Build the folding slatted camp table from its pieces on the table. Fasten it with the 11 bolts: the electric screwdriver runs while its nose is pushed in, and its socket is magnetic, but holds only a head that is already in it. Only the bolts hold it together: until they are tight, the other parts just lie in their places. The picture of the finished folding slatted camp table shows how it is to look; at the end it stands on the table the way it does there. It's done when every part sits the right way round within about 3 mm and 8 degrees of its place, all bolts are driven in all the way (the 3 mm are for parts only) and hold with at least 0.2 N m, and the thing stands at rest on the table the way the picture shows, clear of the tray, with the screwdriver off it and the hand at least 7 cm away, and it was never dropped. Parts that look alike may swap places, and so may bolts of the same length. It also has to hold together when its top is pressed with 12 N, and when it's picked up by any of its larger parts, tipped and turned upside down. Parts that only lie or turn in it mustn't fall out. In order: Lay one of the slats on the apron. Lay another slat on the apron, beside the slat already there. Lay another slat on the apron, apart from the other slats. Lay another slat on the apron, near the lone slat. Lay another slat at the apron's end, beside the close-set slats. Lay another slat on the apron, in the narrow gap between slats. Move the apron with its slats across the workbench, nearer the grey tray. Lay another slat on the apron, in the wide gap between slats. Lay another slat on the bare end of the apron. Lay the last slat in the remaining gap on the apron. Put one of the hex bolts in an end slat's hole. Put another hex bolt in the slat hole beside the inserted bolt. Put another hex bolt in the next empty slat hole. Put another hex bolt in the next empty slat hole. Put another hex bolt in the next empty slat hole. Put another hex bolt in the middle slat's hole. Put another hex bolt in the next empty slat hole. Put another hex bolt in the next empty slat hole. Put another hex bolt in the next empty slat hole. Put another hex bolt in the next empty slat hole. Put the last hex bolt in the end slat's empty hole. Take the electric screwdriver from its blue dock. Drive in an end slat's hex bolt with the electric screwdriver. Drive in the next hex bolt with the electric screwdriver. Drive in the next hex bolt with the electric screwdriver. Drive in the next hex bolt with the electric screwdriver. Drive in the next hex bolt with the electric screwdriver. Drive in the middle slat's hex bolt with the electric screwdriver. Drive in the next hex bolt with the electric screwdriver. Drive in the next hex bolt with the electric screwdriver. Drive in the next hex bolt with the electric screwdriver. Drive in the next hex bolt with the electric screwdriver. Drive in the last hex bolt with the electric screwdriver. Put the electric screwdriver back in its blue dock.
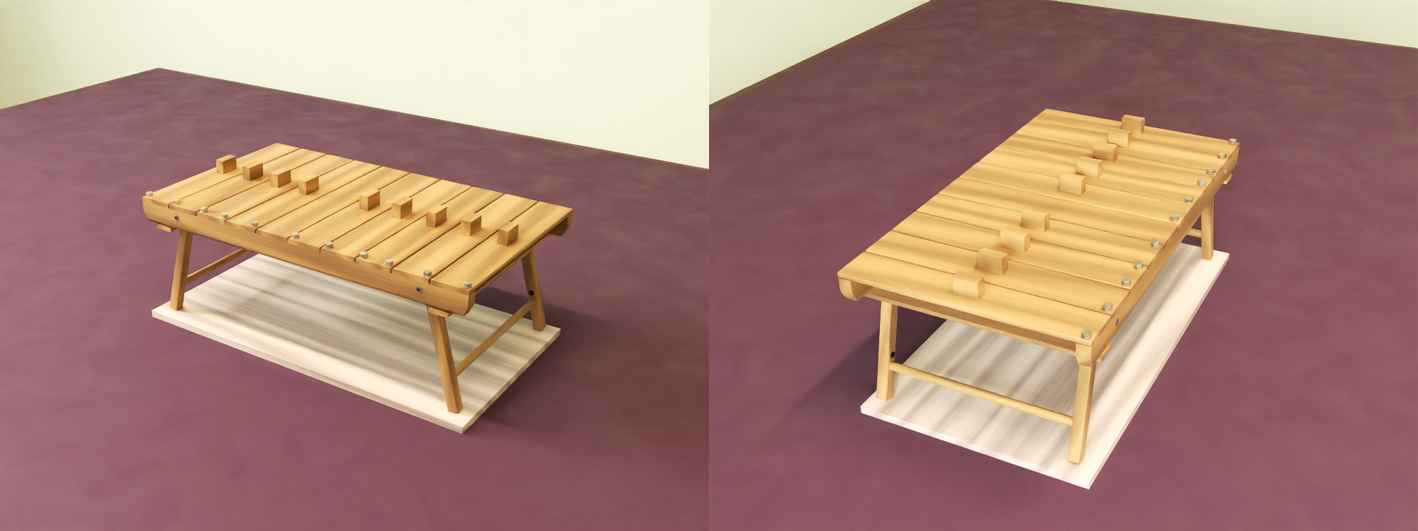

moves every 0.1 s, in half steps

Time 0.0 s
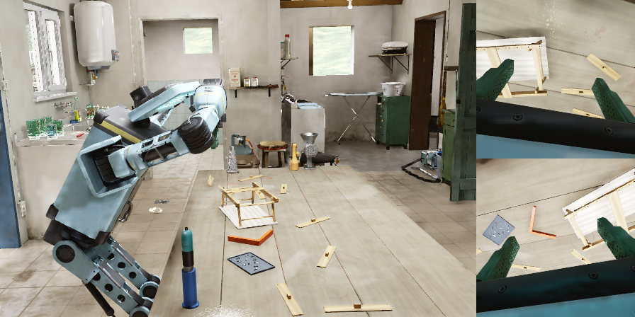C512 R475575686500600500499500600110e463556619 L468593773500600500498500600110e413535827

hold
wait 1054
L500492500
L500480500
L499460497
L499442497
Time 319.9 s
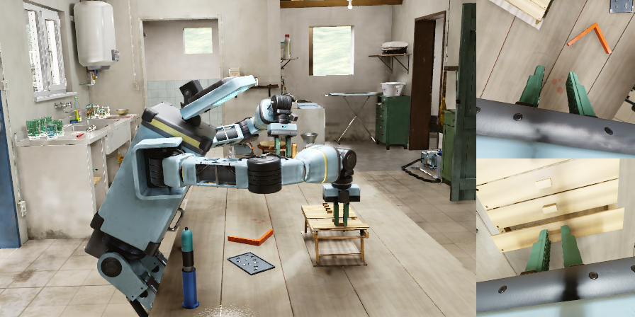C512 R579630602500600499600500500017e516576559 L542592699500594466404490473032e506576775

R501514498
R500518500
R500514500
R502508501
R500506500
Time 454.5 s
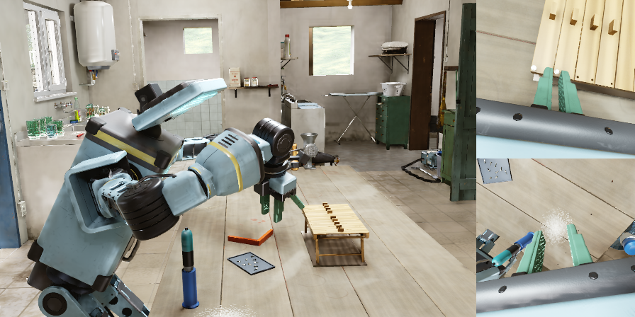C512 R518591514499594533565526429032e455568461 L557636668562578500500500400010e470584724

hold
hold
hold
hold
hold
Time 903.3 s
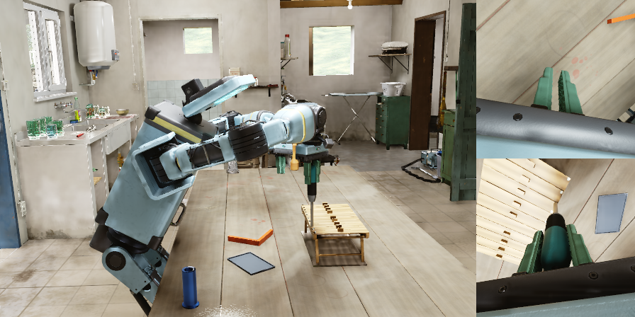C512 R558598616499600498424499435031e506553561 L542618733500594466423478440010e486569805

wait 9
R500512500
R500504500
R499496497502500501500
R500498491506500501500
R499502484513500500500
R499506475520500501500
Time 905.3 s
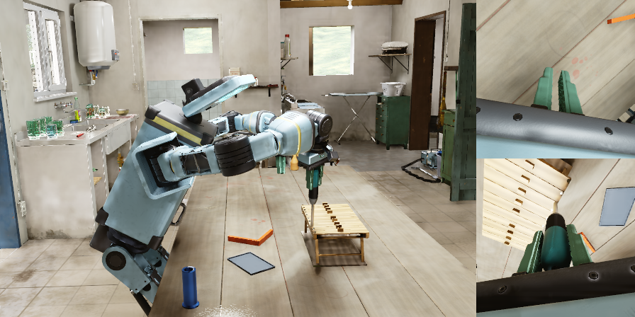C512 R558598605500596527424518437031e496560547 L542618733500594466423478440010e486569805

R499512470524500501500
R498512477520500501500
R498510486513500502500
R499506493506498501500
R498502499502498501500
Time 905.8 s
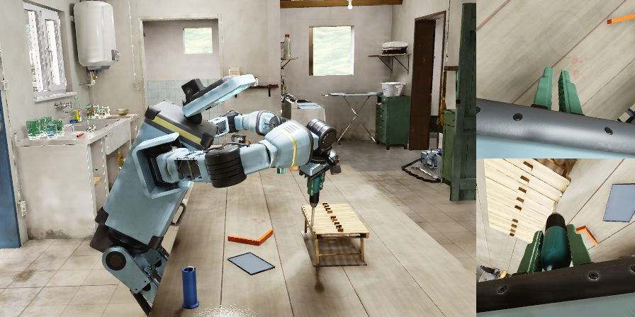C512 R558600599500590543424528441031e490565541 L542618733500594466423478440010e486569805

R499498502
R499494502
R499490502
R498484504497500501500
R499482506493500501500
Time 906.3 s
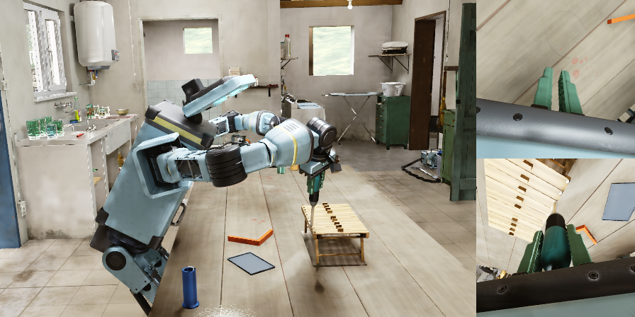C512 R557598599499591542424527441031e491565542 L542618733500594466423478440010e486569805

R499482515482500500500
R500484522474500499500
R500484529470500499500
R497486530469500500500
R497490530470500501500e527464542
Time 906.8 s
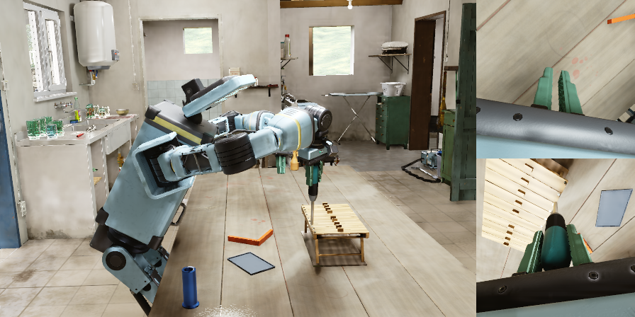C512 R557595604499598522424514436031e498557550 L542618733500594466423478440010e486569805

R498494528471500500500 Le500500500
R499496521476500499500
R501496516483500498500
R499504506491500500500
R499498502
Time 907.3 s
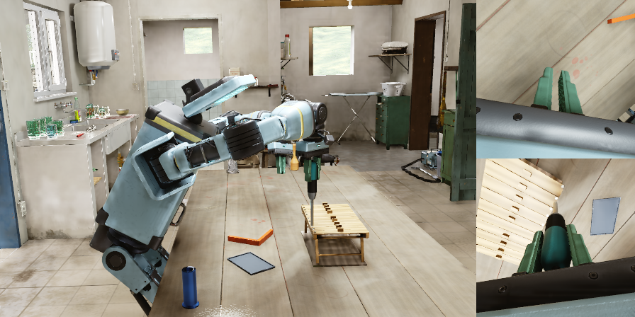C512 R557594610499600499424499435031e503551558 L543618733500594466423478440010e486569805

hold
hold
hold
hold
hold
R500498500
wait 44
R503498493
R506498487
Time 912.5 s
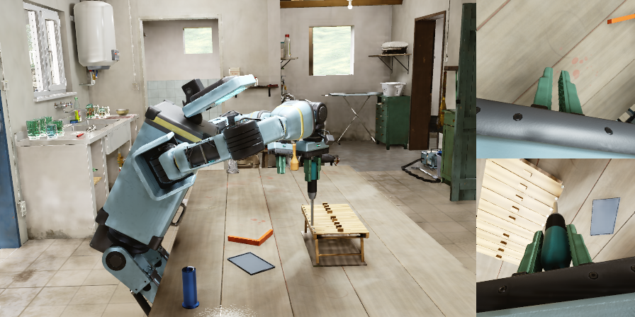C512 R557594610499600499424499435031e502551558 L542618733500594466423478440010e486569805

R506500487
R505502489
R503504495
R500504500
R499504502498500499500
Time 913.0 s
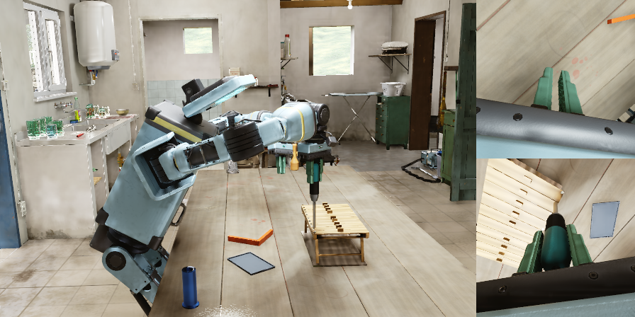C512 R558595608499600499424499435031e502552557 L542618733500594466423478440010e486569805

R500502500
R500502500
R500504500
R497504501
R497506501
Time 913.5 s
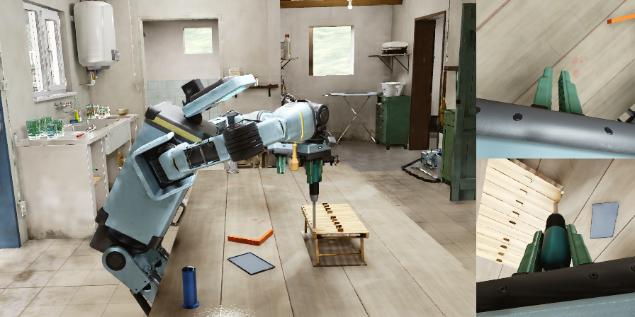C512 R558595608500600499424499435031e502552557 L542618733500594466423478440010e486568805

R497506501
R498506499
R498508499
hold
R500510500
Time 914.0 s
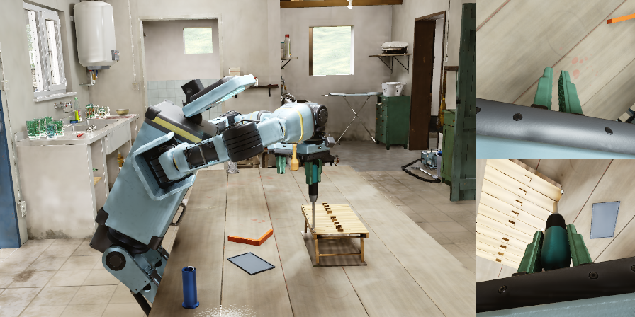C512 R558596608500600499424499435031e502552556 L542618733500594466423478440010e486569805

R500510500
R500510500
hold
R499510497
hold
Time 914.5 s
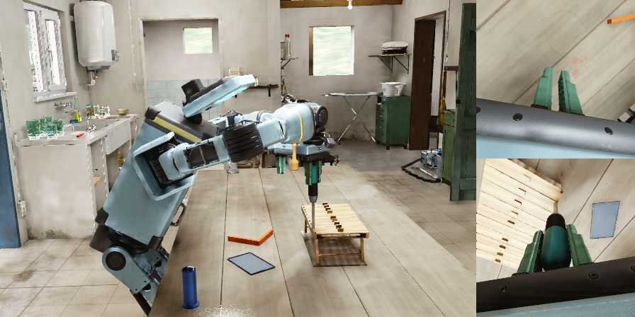C512 R558596608500600499424499435031e502552556 L542618733500594466423478440010e486569805

hold
R500508500
hold
hold
hold
